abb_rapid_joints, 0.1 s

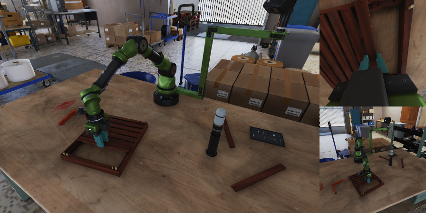R joints 5 48 2 73 -19 70 -127, 525 -28 49, -1 4 -100, 97 23 0, 24. Camera 871 459 586, -72 -42 -54, -51 86 1
MoveAbsJ [5.4,48.1,2.4,73.0,-18.9,70.3,-126.6], vmax, fine, tool0;
g_MoveTo 24.1;

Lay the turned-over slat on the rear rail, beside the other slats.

MoveAbsJ [5.6,48.4,2.4,72.8,-18.8,70.0,-126.7], vmax, fine, tool0;
g_MoveTo 21.2;
